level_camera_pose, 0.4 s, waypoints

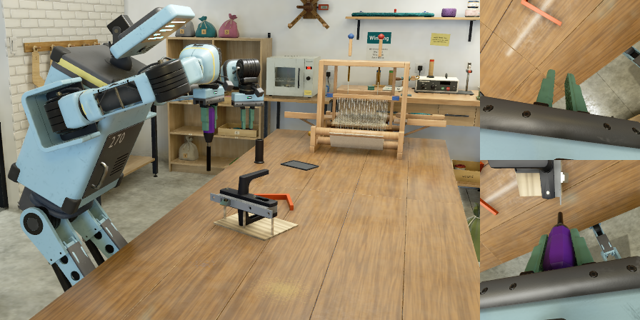R -94 318 1705, 0 100 -1, -49 0 -87, 33. L 30 369 1995, 0 100 1, -96 0 -27, 17. Base. Camera 637, 0 24 97, 100 -1 0
R476580676500600499451500413033 L507592749500600501404500473017 B500500500

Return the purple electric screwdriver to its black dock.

R476579676500600499451500413000 L507592749500600500404500473017 B500511500
